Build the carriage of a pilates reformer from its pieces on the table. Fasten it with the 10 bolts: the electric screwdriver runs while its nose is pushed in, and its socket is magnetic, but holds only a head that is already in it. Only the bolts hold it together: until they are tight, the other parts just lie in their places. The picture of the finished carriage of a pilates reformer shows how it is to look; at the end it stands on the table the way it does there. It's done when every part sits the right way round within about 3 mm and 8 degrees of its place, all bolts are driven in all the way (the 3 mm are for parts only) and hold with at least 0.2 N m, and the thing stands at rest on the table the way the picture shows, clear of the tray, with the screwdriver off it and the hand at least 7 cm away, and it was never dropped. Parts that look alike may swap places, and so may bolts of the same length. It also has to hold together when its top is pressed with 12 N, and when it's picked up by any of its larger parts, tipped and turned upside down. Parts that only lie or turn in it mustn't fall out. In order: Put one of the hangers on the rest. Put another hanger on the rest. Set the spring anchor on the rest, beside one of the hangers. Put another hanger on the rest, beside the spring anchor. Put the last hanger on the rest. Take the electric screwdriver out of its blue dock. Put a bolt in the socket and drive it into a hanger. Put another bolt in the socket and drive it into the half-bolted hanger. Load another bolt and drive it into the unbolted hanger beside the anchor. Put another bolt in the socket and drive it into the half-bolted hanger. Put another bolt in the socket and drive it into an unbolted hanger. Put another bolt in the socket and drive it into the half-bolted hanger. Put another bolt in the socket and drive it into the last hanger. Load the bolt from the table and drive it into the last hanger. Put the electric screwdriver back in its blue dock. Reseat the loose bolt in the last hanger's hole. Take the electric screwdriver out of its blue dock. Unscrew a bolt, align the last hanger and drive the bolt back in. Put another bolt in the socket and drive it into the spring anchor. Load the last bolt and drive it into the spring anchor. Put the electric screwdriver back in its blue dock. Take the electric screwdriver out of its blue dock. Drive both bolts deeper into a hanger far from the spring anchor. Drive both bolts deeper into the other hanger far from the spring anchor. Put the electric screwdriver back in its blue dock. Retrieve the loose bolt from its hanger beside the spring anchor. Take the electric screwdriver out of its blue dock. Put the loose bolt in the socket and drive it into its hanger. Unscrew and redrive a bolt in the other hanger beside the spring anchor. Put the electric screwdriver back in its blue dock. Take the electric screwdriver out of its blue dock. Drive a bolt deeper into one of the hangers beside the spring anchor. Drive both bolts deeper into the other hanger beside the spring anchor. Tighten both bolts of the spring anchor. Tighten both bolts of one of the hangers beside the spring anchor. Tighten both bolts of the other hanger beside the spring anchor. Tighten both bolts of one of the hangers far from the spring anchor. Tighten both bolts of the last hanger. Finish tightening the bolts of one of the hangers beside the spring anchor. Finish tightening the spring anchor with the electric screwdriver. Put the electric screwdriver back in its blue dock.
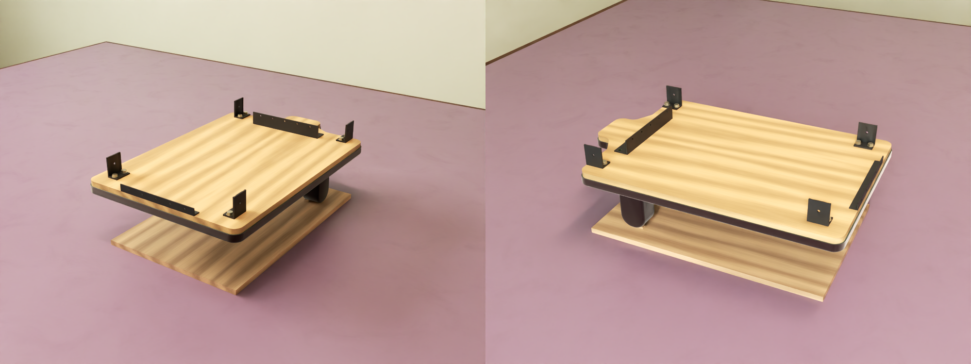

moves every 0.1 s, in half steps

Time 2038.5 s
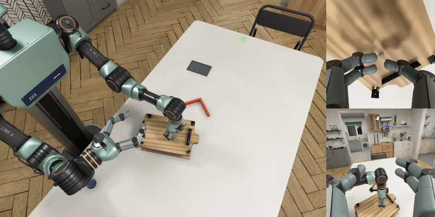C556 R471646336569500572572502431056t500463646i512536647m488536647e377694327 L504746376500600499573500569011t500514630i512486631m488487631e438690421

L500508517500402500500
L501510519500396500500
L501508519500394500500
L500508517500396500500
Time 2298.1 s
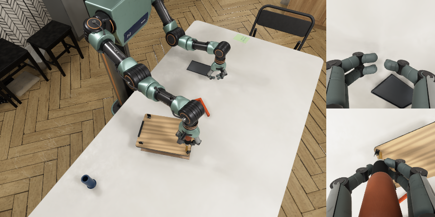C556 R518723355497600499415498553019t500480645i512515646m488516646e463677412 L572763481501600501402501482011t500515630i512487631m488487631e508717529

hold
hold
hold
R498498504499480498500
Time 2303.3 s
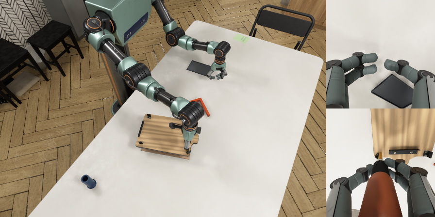C556 R517723355498600501510499600019t500480645i512515646m488516646e463675412 L572763481501600501402501482011t500515630i512487631m488487631e508717529

R496498505500414500500
R499498506500452500500
hold
hold
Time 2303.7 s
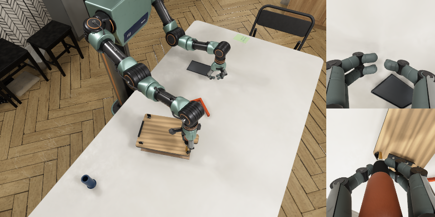C556 R517723355497600501479499598019t500480645i512515646m488515646e463676412 L572763481501600501402501482011t500515630i512487631m488487631e508716529

hold
hold
R498496504500498500500
hold
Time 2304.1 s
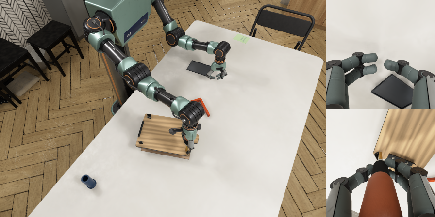C556 R518723355497600501479499598019t500480645i512515646m488516646e464675412 L572763481501600501402501482011t500515630i512487631m488487631e508716529

R498494504500496500500
R496494505499496498500
R496496505499494498500
R495496504500494500500
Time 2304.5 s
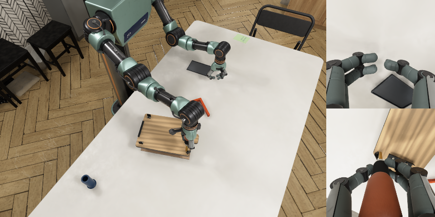C556 R517723355497600501475499597019t500480645i512515646m488516646e463676412 L572763481501600501402501482011t500515630i512487631m488487631e508717529

R498496504500496500500
R498496504500496500500
hold
hold
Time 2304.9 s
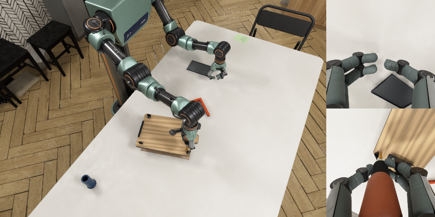C556 R517723355497600501473498596019t500480645i512515646m488516646e464675412 L572763481501600501402501482011t500515630i512487631m488487631e508717529

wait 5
R498494504
R498494504500504500500
R496494505499512498500
R496492505499508498500
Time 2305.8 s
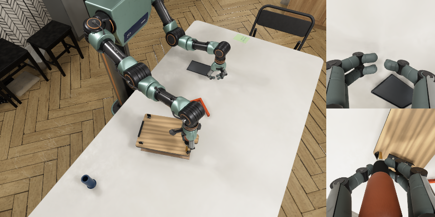C556 R518723355497600501477498597019t500480645i512515646m488516646e463675412 L572763481501600501402501482011t500515630i512487631m488487631e508717529

R496492505500498500500
R496490505500498500500
R498490507500508500500
R496490505499506498500
